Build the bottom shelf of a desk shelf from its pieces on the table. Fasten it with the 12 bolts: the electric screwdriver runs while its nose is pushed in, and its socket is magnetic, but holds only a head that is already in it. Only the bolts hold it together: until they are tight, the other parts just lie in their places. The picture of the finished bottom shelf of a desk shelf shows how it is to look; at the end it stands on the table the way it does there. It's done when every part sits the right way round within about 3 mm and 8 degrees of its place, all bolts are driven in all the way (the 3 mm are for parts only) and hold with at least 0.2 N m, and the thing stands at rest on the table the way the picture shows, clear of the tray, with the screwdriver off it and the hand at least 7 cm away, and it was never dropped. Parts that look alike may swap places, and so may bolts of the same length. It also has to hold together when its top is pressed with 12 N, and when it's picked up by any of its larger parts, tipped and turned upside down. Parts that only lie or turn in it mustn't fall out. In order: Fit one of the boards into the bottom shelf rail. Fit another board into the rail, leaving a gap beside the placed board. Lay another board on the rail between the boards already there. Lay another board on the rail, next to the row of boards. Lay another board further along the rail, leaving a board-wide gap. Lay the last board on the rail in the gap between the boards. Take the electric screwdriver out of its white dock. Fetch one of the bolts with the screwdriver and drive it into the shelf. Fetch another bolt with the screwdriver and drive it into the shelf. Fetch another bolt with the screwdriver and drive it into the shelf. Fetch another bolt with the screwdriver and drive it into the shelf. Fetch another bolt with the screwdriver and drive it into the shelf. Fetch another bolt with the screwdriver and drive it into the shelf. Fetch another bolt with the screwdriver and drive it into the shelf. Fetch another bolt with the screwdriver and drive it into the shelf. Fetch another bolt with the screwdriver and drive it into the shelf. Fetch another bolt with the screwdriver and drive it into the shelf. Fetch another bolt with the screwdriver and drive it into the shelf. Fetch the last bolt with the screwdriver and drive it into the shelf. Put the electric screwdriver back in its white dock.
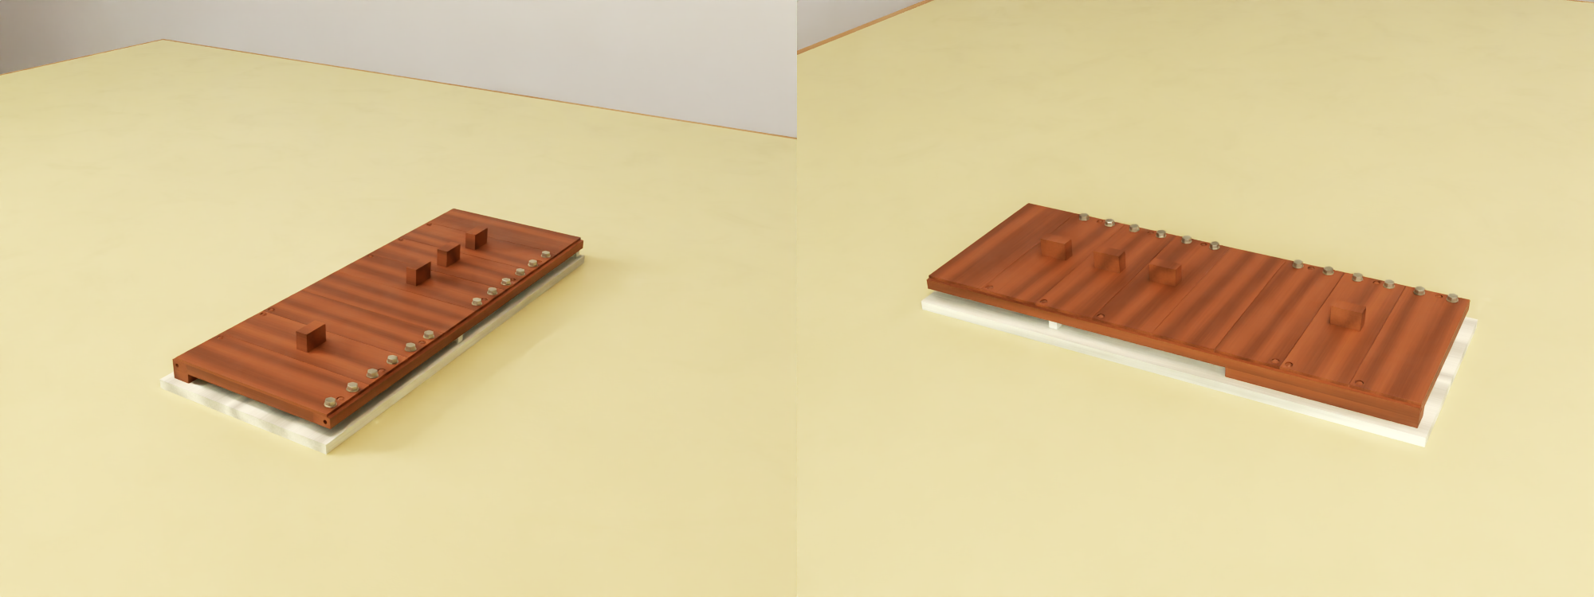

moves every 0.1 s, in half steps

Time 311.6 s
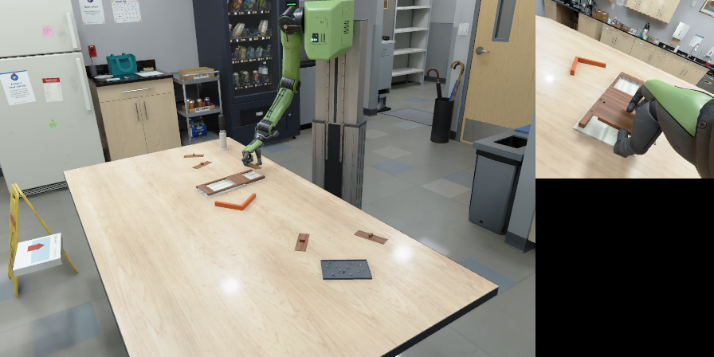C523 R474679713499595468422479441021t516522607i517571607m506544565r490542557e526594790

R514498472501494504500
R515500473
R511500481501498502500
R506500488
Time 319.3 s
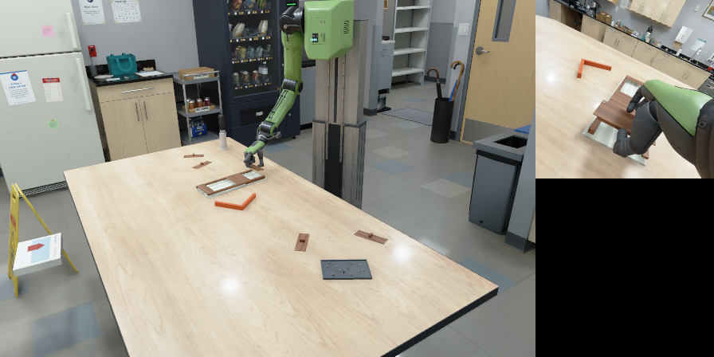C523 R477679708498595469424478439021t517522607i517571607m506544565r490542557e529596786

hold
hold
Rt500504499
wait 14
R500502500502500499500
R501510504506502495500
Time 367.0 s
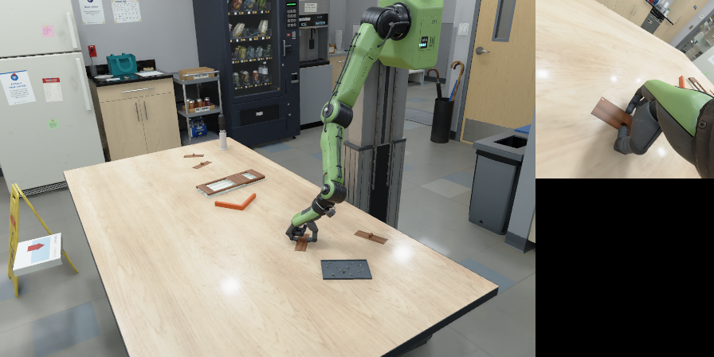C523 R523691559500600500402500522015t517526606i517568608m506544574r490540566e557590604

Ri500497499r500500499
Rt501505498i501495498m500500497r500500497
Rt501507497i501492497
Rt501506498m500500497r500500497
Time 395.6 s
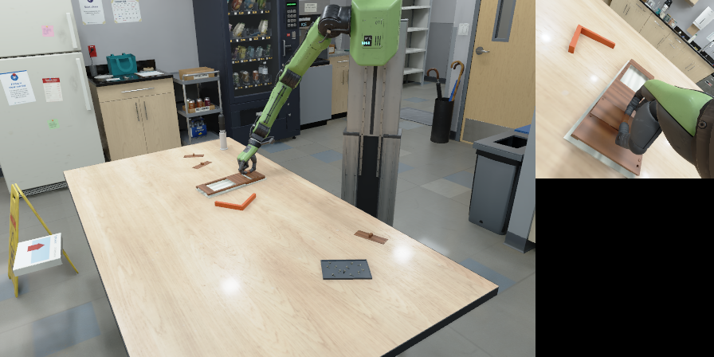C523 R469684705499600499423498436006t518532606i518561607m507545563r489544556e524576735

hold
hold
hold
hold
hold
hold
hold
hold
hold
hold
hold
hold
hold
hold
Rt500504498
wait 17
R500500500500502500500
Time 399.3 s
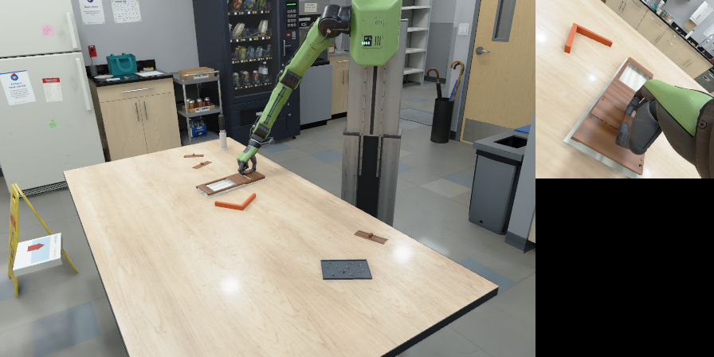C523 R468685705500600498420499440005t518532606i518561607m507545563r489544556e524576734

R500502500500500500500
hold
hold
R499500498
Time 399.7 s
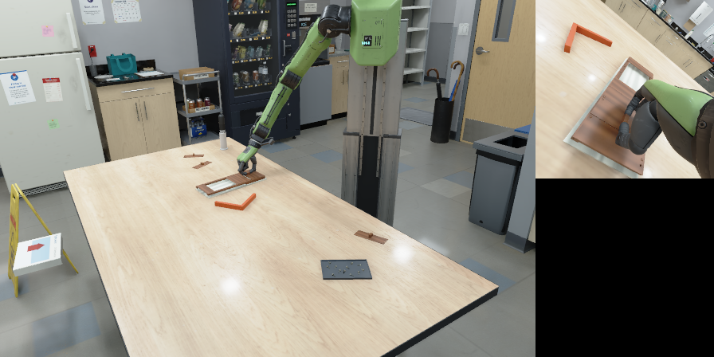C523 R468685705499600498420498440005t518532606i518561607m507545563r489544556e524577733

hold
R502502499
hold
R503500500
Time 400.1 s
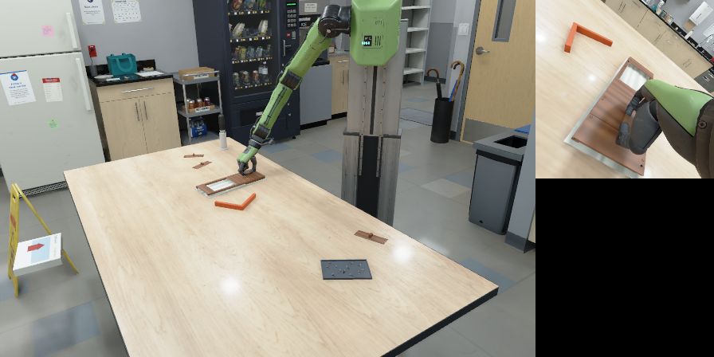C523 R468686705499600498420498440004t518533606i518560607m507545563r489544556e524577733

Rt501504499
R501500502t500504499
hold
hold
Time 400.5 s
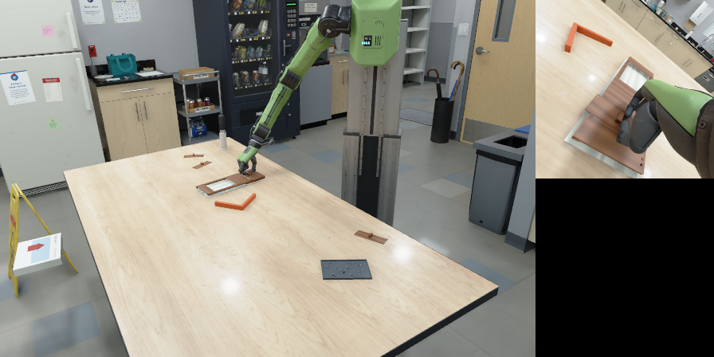C523 R469686705500600498420498440000t518536605i519558606m507545563r489544556e524577733

R498502501t500502499i500498500
hold
R502498499t500501500
R502498499t500502500i500498500
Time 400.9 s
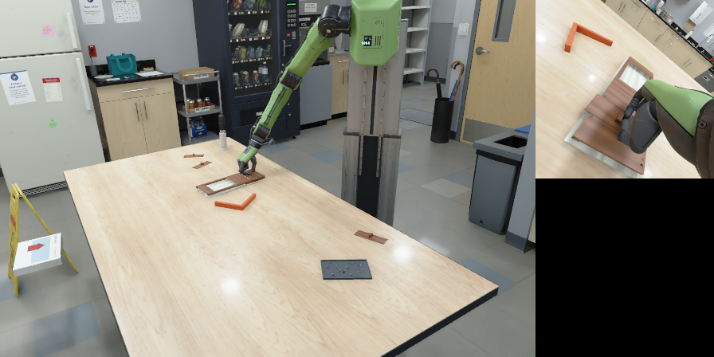C523 R469686705500600498420498440000t518538604i519556606m507545563r489544556e524577733

hold
Rt500502500i500498500
Rt500502500i500498500
Rt500502500
Rt500502500i500498500
Rt500502499
Ri500498499
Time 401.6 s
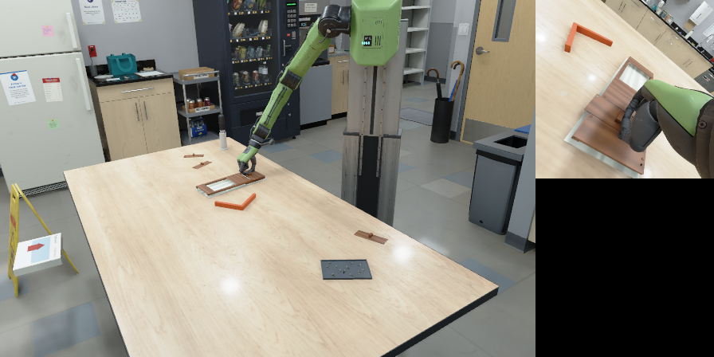C523 R469686705499600498420498440000t518541605i519553606m507545563r489544556e524577733

Rt500499500i500501500m500500502r500499502
Rt500493502i499507501m500500506r500499505
Rt500488503i498512502m500499510r501497507
Rt500488503i499511501m500499508r500499506
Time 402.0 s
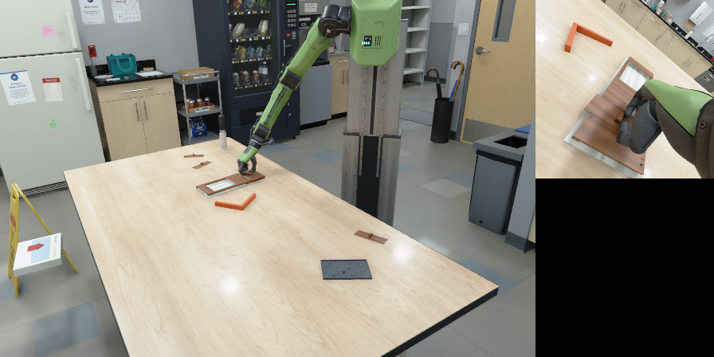C523 R469686705499600498420498440005t518532607i518562608m507544571r490541562e524577733

Rm500500505r500499505
Rt500497499i500502500
Rr500499502
Rt499499499i499502500
Rt500499500
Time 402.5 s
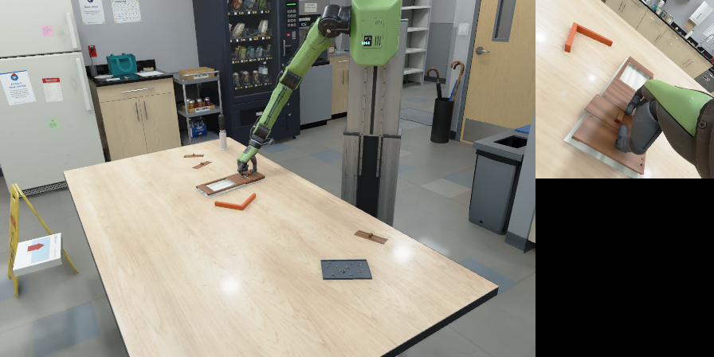C523 R469686705499600498420498440013t517528606i518566608m507544574r490540566e524577733

Rt500499500
R500496500
R500490500
R500486500499500498500
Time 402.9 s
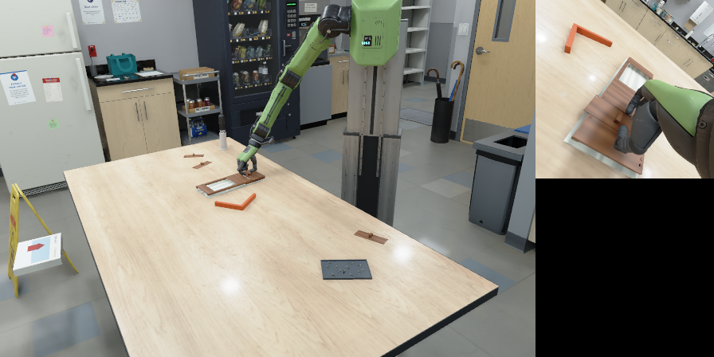C523 R469685705500600498420499439014t517527606i517568608m507544574r490540566e524576734

R502484499499498498500
R501478502499498498500
R500474500498498497500
R500482500
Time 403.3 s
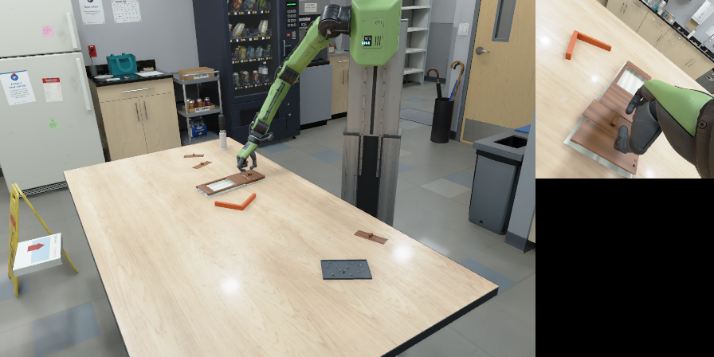C523 R469680705502600497421500438014t517527606i517568608m507544574r490540566e522572738

hold
hold
hold
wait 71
R506502495499502498500
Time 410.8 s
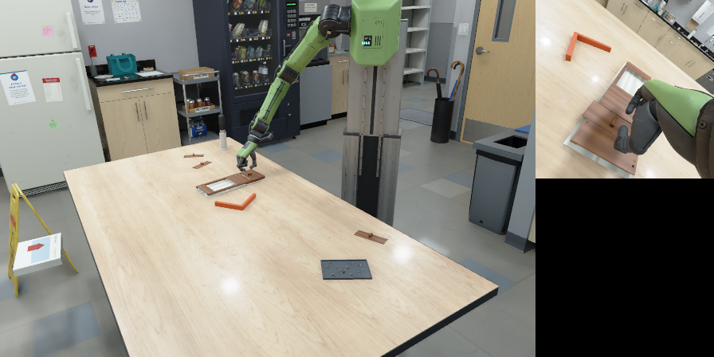C523 R469680705502600497421500439014t517527606i517568608m507544574r490540566e522571738

R513510487495506496500
R513516485496508498500
R507520492
R502520499501502502500
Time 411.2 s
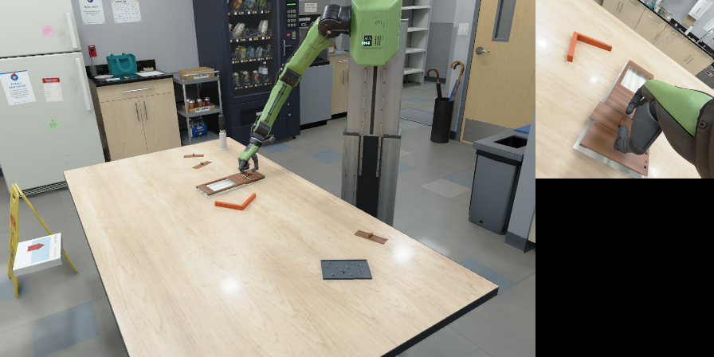C523 R471683703503600494419499442014t517527606i517568608m507544574r490540566e524574736

R500516500502500503500
R499510498
R500508500
hold
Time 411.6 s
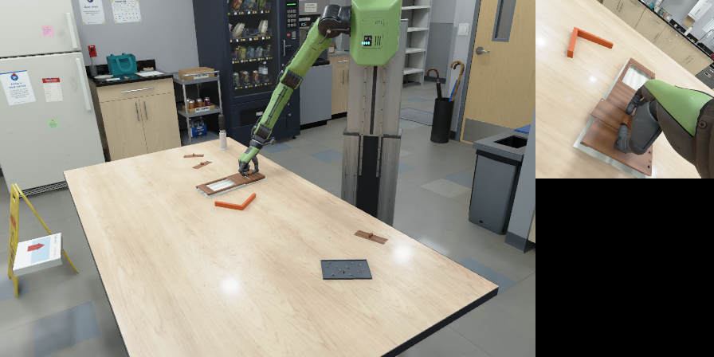C523 R471686703502600495419499442014t517527606i517568608m507544574r490540566e525577734

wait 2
Rt500501500i500499500
Rt500503499i500497499m500499499r500500499
Rt500505498i501495498m500500497r500500497
Rt501505498m500500497
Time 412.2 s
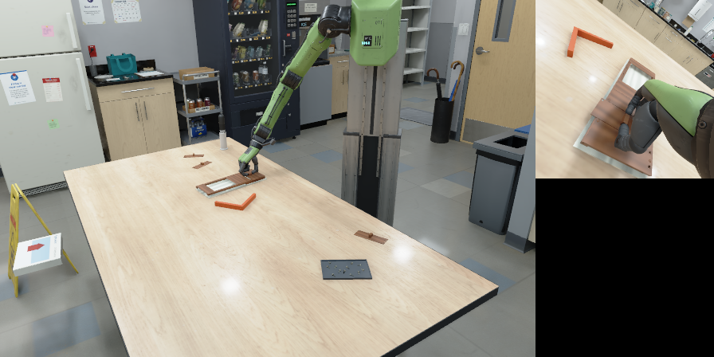C523 R471686703502600495419499442010t517529605i518565607m507544573r490540565e525577734

Rt500504499i500497499m500500497r500500497
Ri500498500m500500497r500500497
Rt500502500i500498500m500500497
Rt500502500i500497500m500500497r500501497
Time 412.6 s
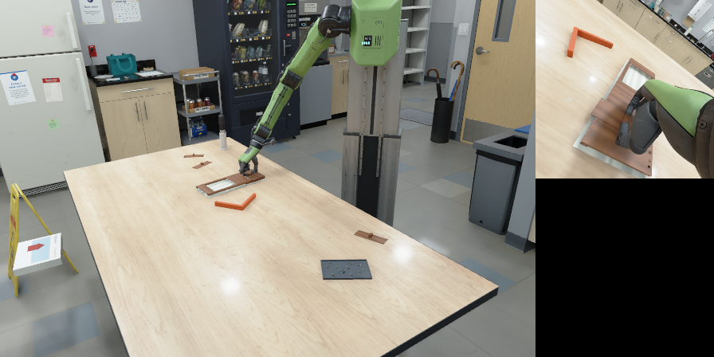C523 R471686703502600495419499442006t517533605i518562606m507544569r490540561e525577734

Rt500503500m500500497r500501497
Rt501504499i501496499m500500497
Rm500500497r500501497
R502498499t500504499m500500497
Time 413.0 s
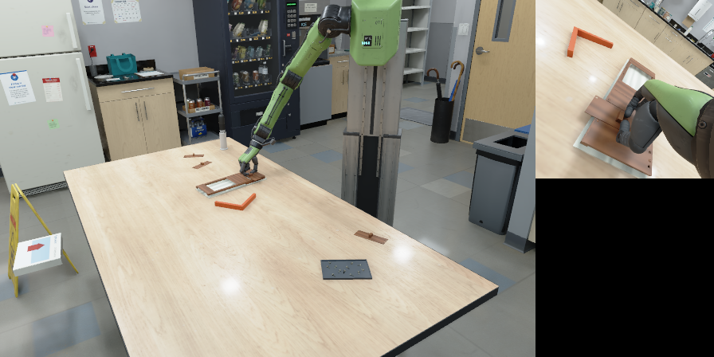C523 R471686703502600495419499442000t518536604i519558606m507544564r490542557e525577734

R500496500i500498500m500501498
R500494500t500502500r500501499
R500492500499500498500i500498500
R500502500500500500500t500502500i500498500
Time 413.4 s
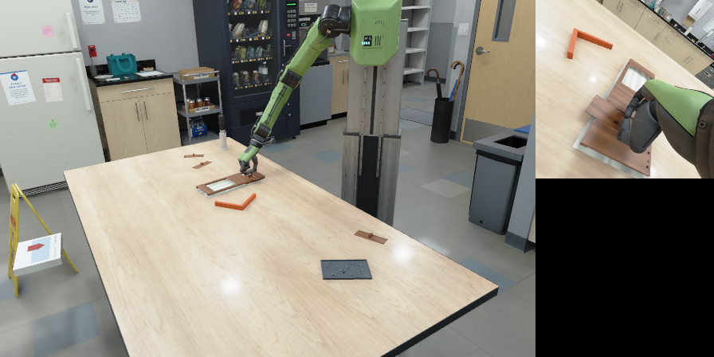C523 R471685703502600495419499442000t518538604i519556606m507545563r490543556e524576735

Rt500502500i500498500
Rt500502500i500498500
Rt500502500i500498500
Rt500502500i500498500
Rt500502500i500498500
Rt500503499
Ri500497499
hold
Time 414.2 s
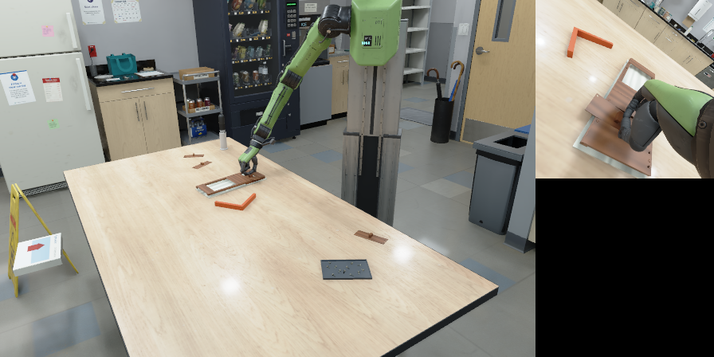C523 R471685703502600496419499442000t518542605i519553606m507545563r490543555e525577734

hold
R500502500t500503499
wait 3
Ri501497499
R502496499
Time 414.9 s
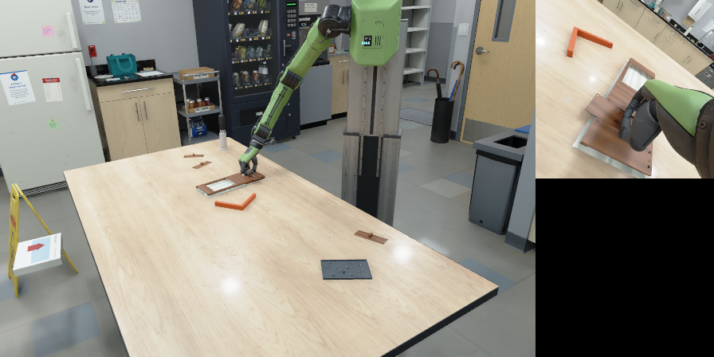C523 R471686703502600495419499442000t518542605i519553607m507545563r490543555e525577734

R502494499499500498500
R500490500
R500488500499500498500
R500484500499500498500t501503499
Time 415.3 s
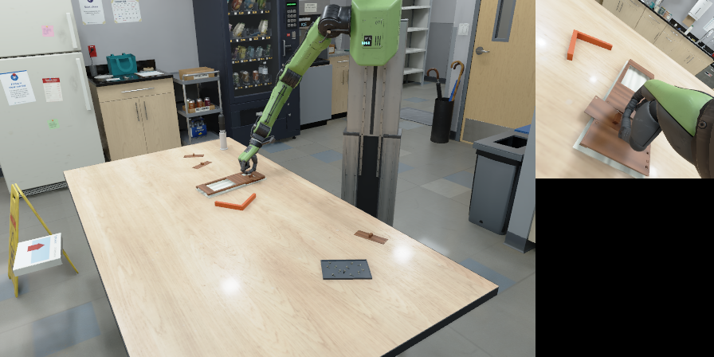C523 R471684703503600495419499442000t518542605i520553607m507545563r490543555e524575736

R500484500498500497500
R500484500i500497498
R500486500498498497500t500504498i500496498
hold
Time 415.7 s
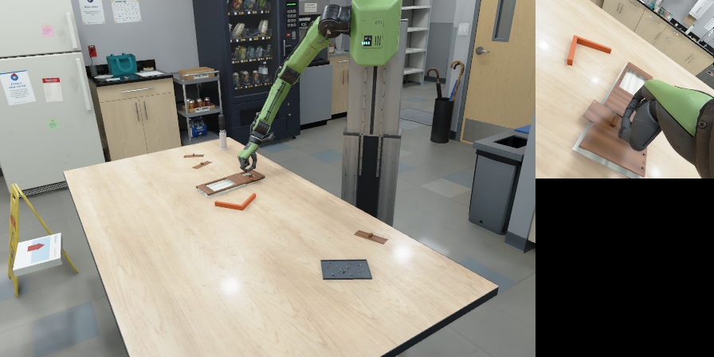C523 R471680702505600493419500441000t518542605i519553607m507545563r490543555e523572738

hold
R502500499500500500500
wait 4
Ri501497499
Rt500499500i500501500m500500502r500499503
Rt500492502i499508501m499499508r500497506
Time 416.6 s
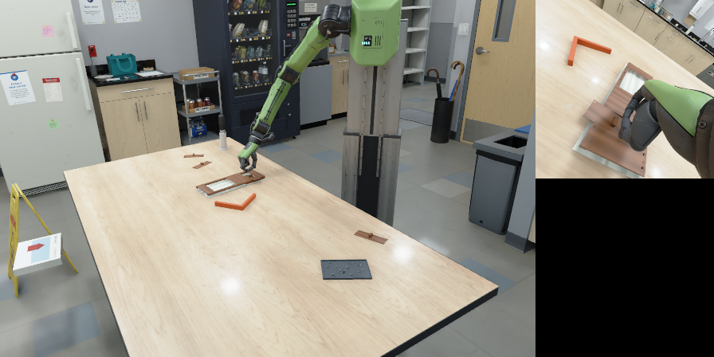C523 R471680702505600493419500441000t518542605i519553607m507545563r490543556e523572738

Rt500487501i498512501m499500508r500498506
Rt500488501m500500506r500499506
Rr500500505
Rm500500502
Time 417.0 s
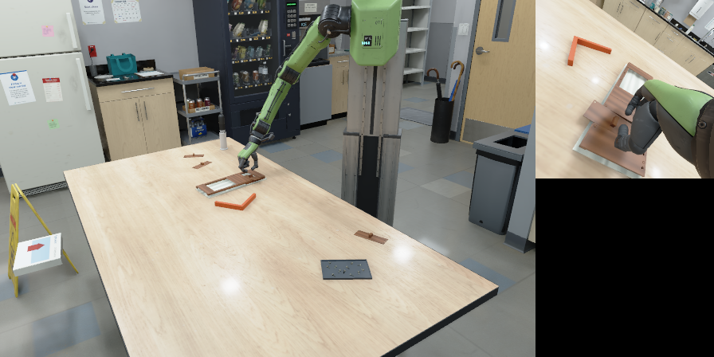C523 R471680702505600493419500441011t518528607i518565608m506544572r490540565e523572738

Rm500499503
Rt500498500i500502500m500500502
Rm500500501
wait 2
R500498500
R500492500
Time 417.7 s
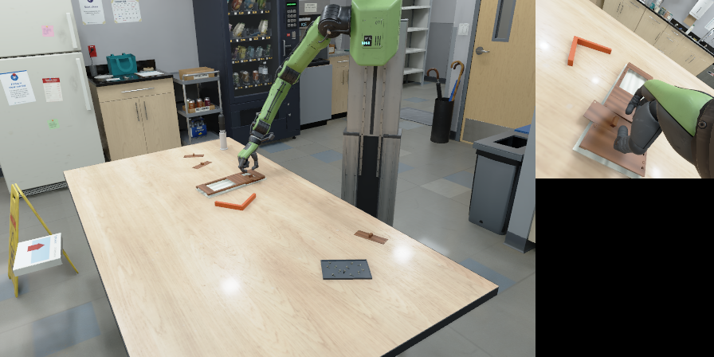C523 R471680702505600493419500441014t518526607i518567608m506544574r490540566e523572738

R500486500499500498500
R500482500499498498500
R501478502499498496500
R501478502
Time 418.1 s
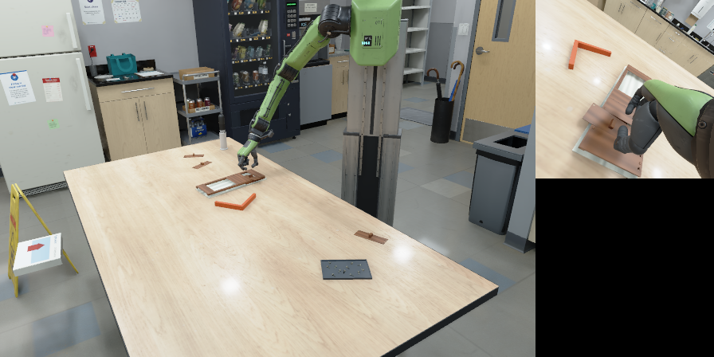C523 R471677702507600493420501440014t518526607i518567608m506544574r490540566e521568741

R500480500499500496500
hold
R500496500
hold
hold
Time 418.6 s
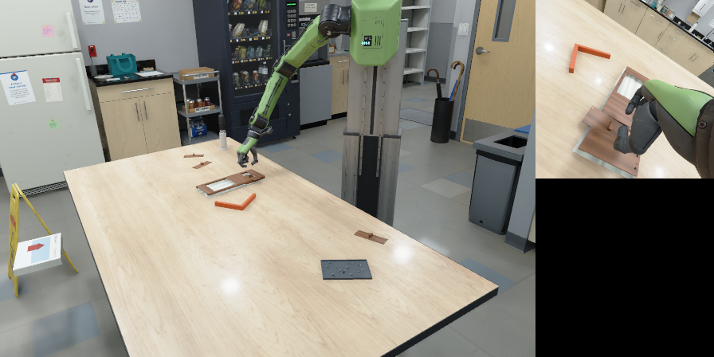C523 R471674702508599492420502440014t518526607i518567608m506544574r490540566e519565742

hold
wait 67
R504520495495498504500
R509554485488498507500
R511562484489500509500
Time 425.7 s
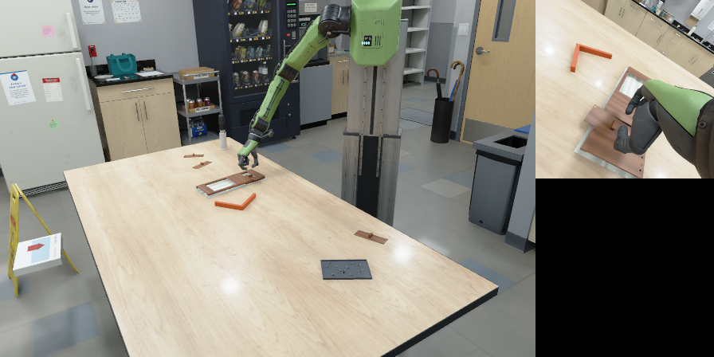C523 R471677702507599490420499440014t518526607i518567608m506544574r490540566e523572739

R506546488498500507500
R499526496
R500516500502502503500
R498510501
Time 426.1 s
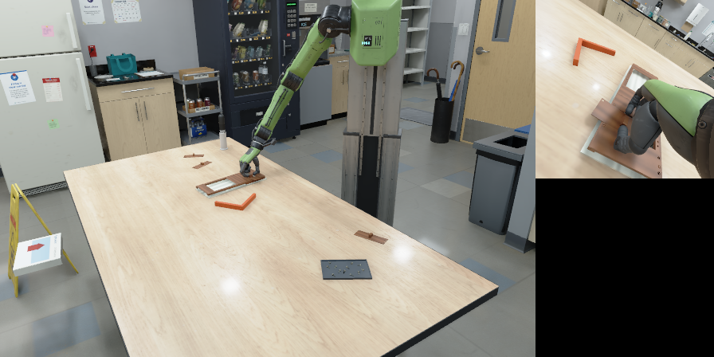C523 R472686700502599487420494440014t518526607i518567608m506544574r490540566e526579732

R500506500501500502500
R500506500
R500506500
Ri500499500
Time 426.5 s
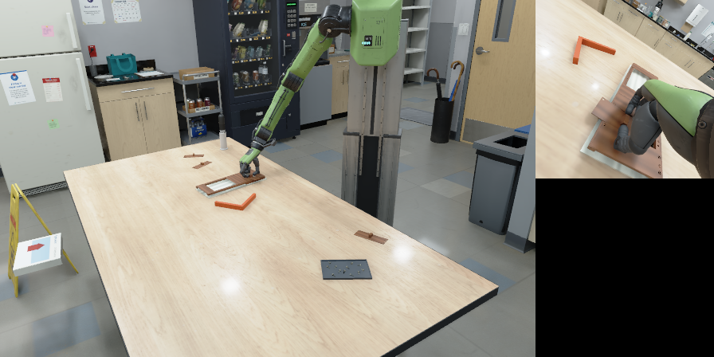C523 R472687700502599488420494440013t518527605i518567608m506544574r490540566e526579731

Rt500500501i500498499
Rt500503500i500496498m500500499r500500499
Rt500505500i501495498m500500497r500500497
Rt500505500m500500497
Ri500497499m500500497r500500497
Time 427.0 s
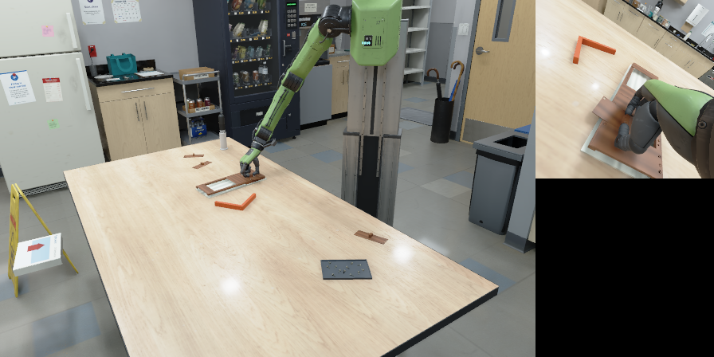C523 R472687700502599488420494440007t518531605i518562606m506544571r490540563e526579731

Rt500503500i500497500m500500497r500500497
Rm500500497
Rt500503500i500497500m500500497r500501497
Rt500504500i500496499m500500497r500501497
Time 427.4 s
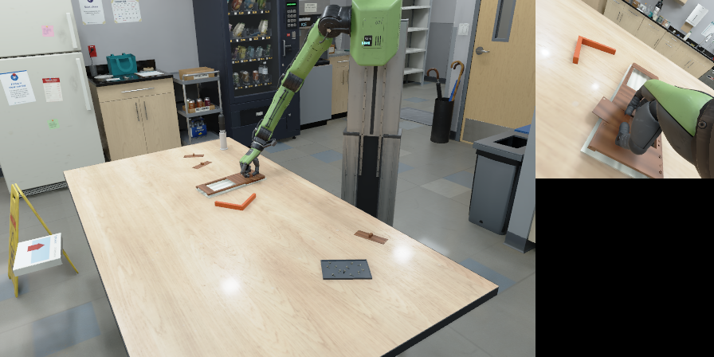C523 R472687700502599488420494440005t518532605i518562607m506544568r490541560e526580731

Rt500504499i501495498m500500497
R500500500m500500497r500501498
R500498500r500501498
Rm500501498
